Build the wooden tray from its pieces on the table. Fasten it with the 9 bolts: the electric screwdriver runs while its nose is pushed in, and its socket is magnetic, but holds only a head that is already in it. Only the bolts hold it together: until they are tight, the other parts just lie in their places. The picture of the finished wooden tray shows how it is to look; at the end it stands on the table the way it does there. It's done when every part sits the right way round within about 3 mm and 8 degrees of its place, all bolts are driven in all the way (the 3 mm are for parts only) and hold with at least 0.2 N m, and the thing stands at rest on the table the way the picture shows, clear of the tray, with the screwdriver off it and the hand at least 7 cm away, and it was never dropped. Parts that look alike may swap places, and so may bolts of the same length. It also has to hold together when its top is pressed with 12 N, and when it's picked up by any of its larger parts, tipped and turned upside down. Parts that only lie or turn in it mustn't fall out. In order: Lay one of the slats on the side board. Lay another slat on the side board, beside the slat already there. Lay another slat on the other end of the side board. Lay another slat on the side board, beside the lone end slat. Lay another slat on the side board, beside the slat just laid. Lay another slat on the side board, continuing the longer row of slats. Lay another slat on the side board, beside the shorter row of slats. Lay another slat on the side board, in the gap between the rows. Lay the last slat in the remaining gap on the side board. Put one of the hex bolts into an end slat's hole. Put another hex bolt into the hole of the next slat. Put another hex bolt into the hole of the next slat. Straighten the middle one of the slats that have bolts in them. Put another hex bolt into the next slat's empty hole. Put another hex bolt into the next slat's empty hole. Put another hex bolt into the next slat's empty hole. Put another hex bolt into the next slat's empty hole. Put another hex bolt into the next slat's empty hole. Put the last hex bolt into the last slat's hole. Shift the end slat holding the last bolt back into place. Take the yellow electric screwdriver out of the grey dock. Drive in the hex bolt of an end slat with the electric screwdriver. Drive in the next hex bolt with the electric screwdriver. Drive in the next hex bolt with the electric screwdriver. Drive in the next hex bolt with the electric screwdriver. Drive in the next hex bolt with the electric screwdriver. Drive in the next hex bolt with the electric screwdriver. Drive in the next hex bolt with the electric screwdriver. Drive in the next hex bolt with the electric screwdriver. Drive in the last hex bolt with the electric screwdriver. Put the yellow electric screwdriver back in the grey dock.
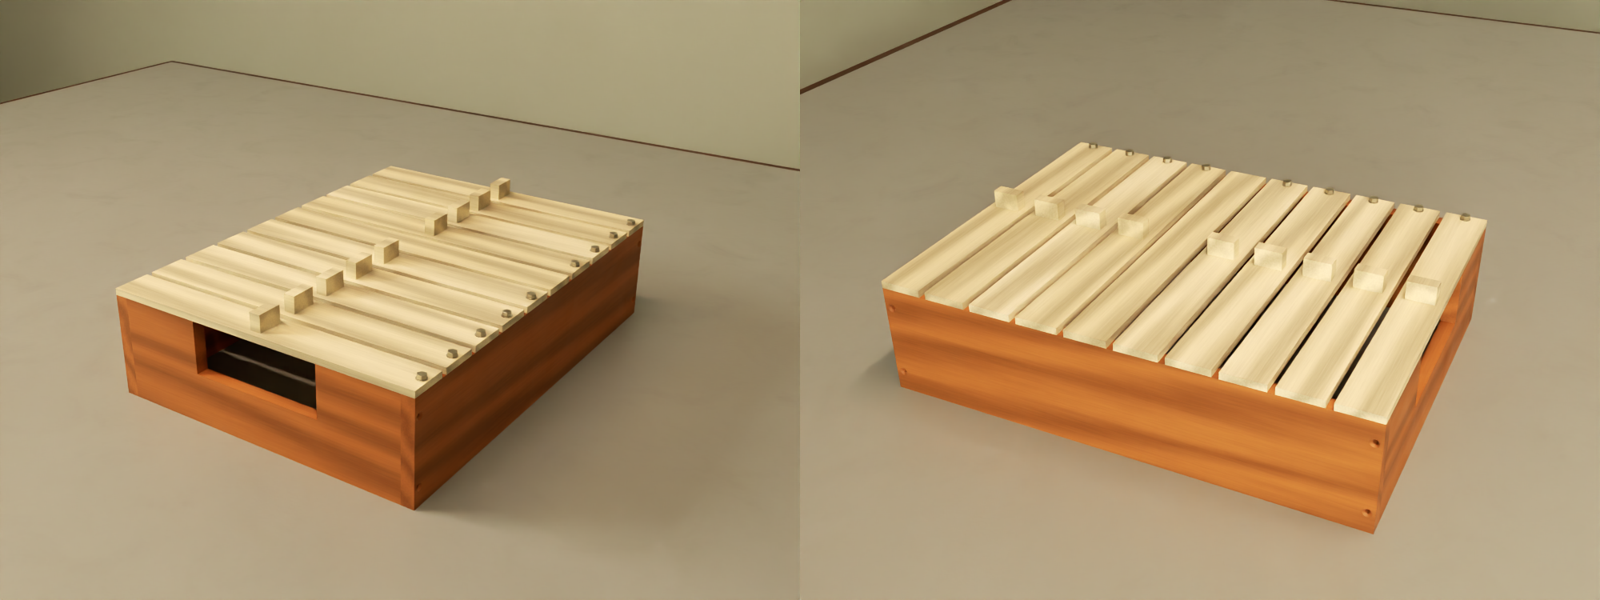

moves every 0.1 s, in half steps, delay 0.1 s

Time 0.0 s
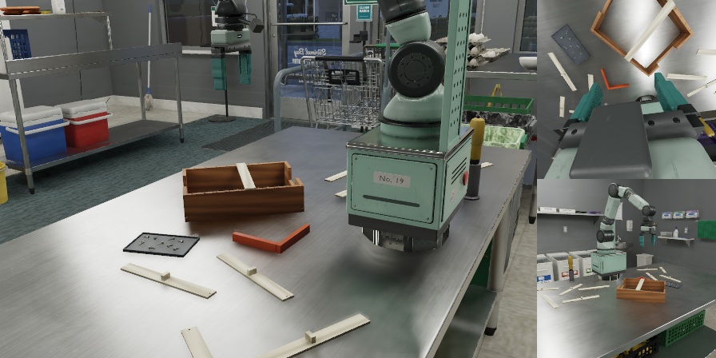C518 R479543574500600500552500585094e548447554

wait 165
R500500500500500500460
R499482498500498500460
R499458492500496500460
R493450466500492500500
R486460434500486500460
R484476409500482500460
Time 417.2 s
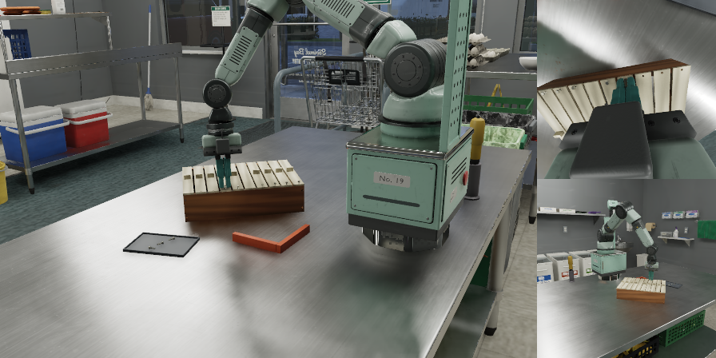C518 R471606569504599484401501483006e518484587

hold
hold
hold
hold
hold
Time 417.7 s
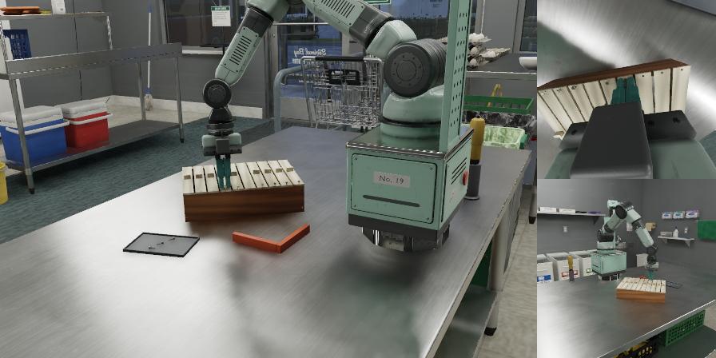C518 R471606569504599484401501483006e518484587

hold
hold
hold
hold
hold
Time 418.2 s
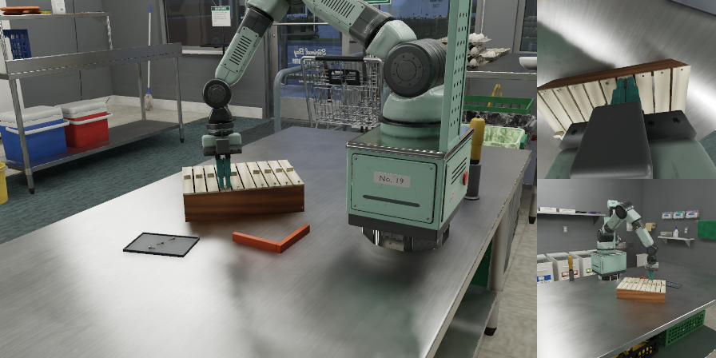C518 R471606569504599484401501483006e518484587

hold
hold
hold
hold
hold
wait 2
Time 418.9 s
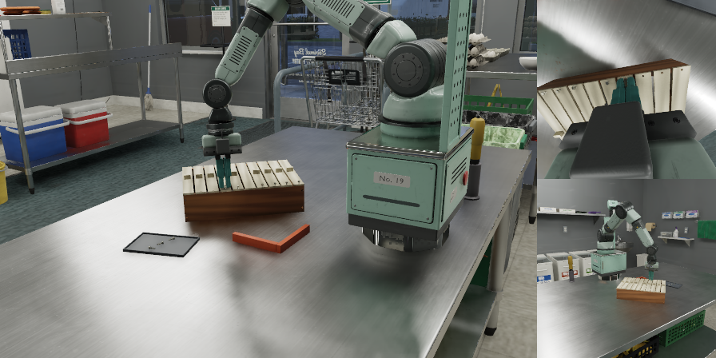C518 R471606569504599484401501483006e518484587

hold
hold
hold
hold
hold
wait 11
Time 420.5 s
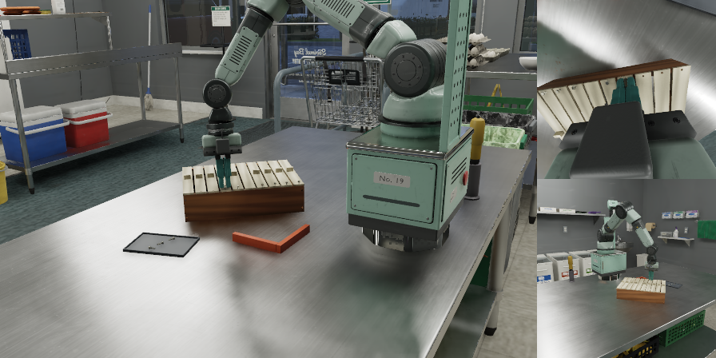C518 R471606569504599484401501483006e518484587

hold
hold
R500500500501500502514
R500500500501500502507
hold
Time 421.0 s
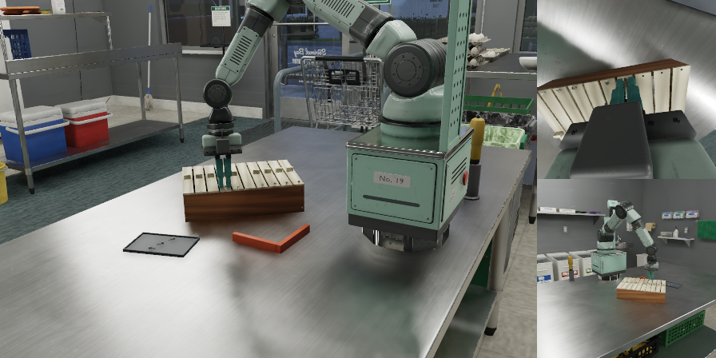C518 R470606569503599484401500483016e518483587

R500500500
hold
hold
hold
R500500500500500500504
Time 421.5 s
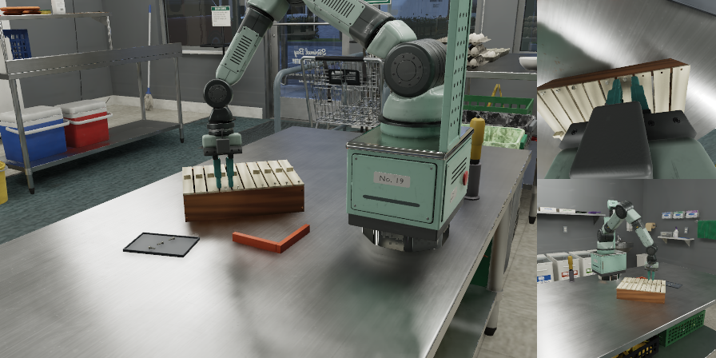C518 R470606569503599484401500483013e518483587

hold
Re495496487
Re488490472
Re487488462
Re486488460
R500498500500500500511e487490462
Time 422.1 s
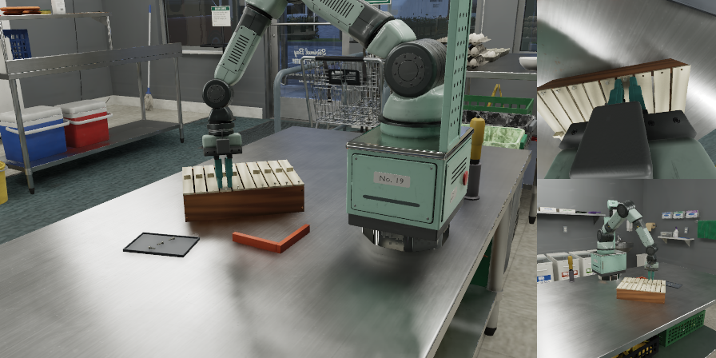C518 R470606569503599484401500483013e515481580

R500486500500496500500e496484469
R500464500500492500500
R491448489502482499500
R478444472502468499500
R465458452504454500500
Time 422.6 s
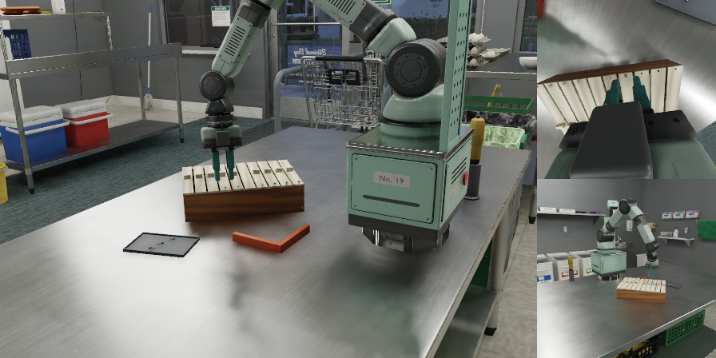C518 R469598567504599485403500474024e516475573

R455478443508446503500
R451494438511444506500
R452500442513444510500
R457500442515444515500
R461500447517444521500
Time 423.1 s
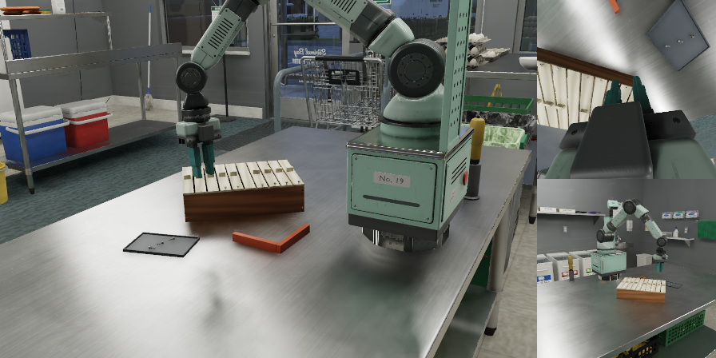C518 R458594554505600495424501435024e512476564

R461500449520446526500
R462500451519448531500
R464504454516450534500
R465508456514452540500
R467514457511456541500
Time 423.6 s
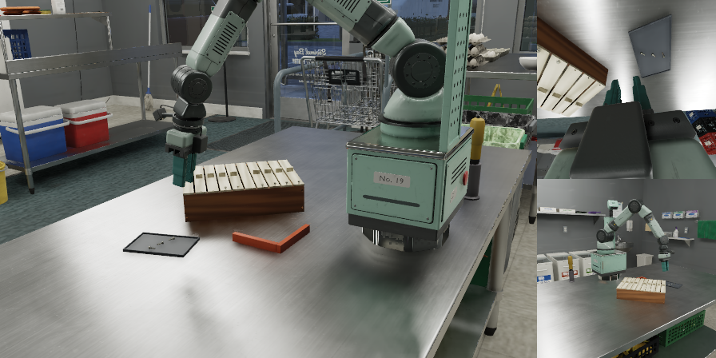C518 R448594541480598509464501407024e510474547

R472516460506460541500
R475522465503464538500e506544331
R474530468501462543500e501578340
R472538475499462550500
R479546481496462554500
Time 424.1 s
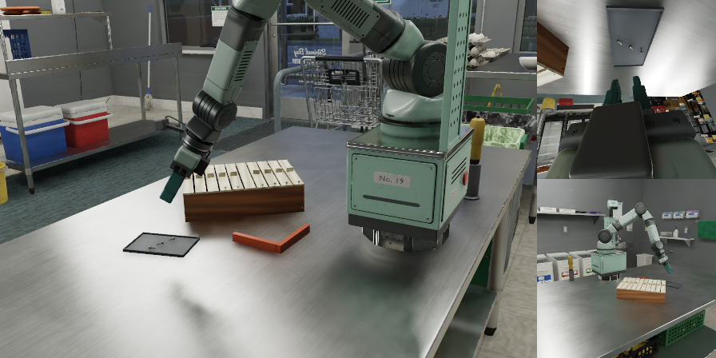C518 R440600530445583499501499400024e511482511

R486552488493466551500
R492554497492472544500
R494550500491478536500
R498548501494486522500
R501542502496494510500
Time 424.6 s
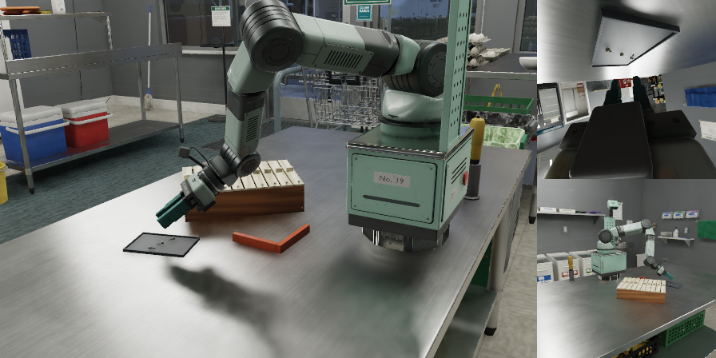C518 R437613527420555475530500405024e502513500

R501524502
hold
hold
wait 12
R499502498500500500488
R497506499
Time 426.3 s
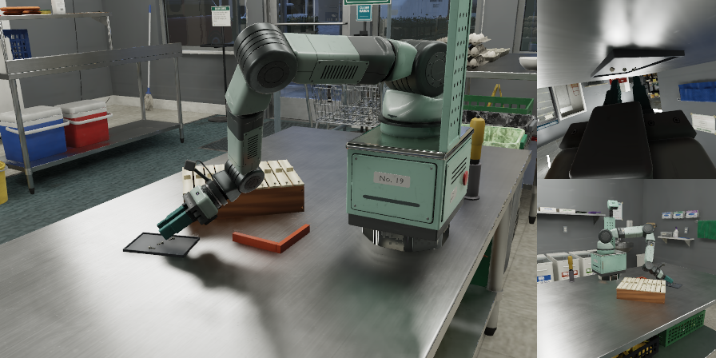C518 R437618527418550472532500405024e500521501

R497508497
R495510498500502500500
R494510496
R497510497
R497510499500502500500
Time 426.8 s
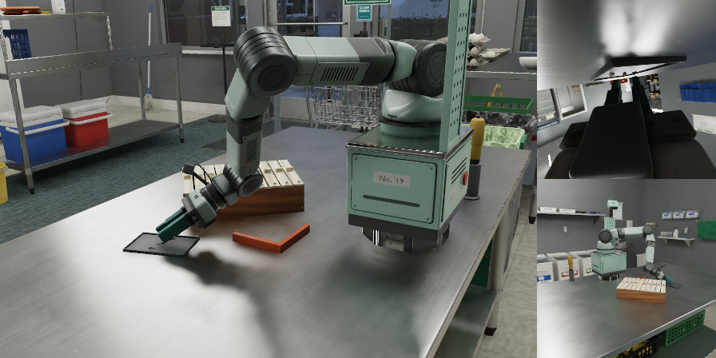C518 R436621526418550473532500405012e500523501

R496510500
R495508498
R497508499
R499506498
R500500500
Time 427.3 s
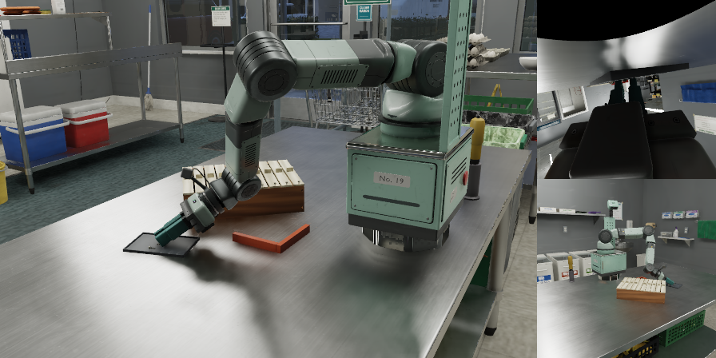C518 R435623526418550473531500405012e500524501

hold
hold
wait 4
R503502501
R501502502500500500488
hold
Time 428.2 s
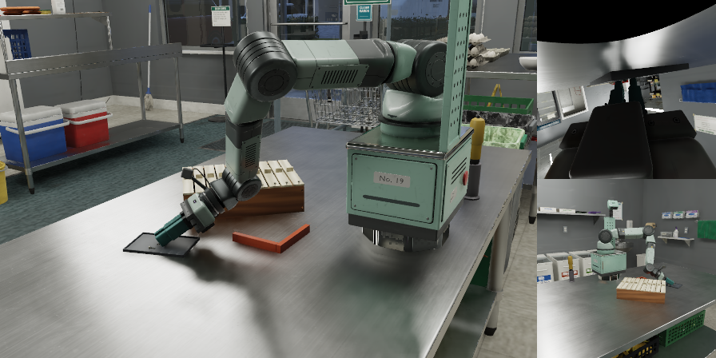C518 R435623526418550473531500405012e500524501

hold
hold
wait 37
R500494500
R500474500501504497500
R499448503503514492500
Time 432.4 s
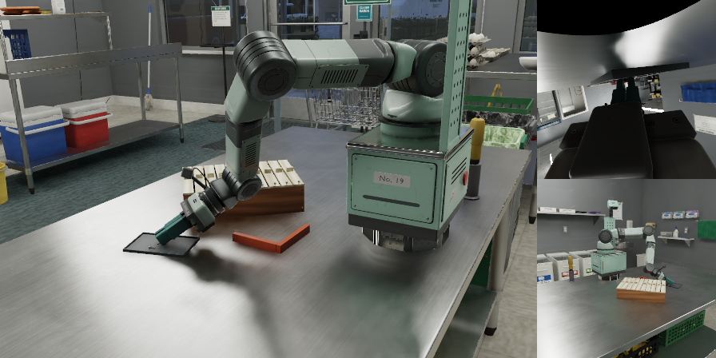C518 R435620526418551474530500405006e500522500

R502432506505528481500
R506426515505540470500
R511432526504548464500
R516440534502552462500
R521450541499554461500
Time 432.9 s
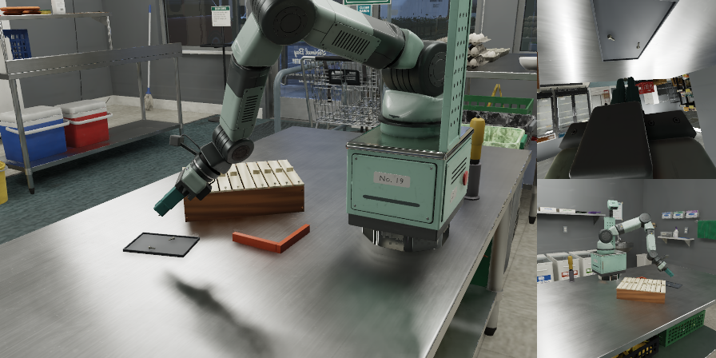C518 R437605530427568500500500400006e508499497

R523460545495556461500
R527470549490556461500
R528478551487554462500
R529482553483554464500
R530486552479556465500e487474605
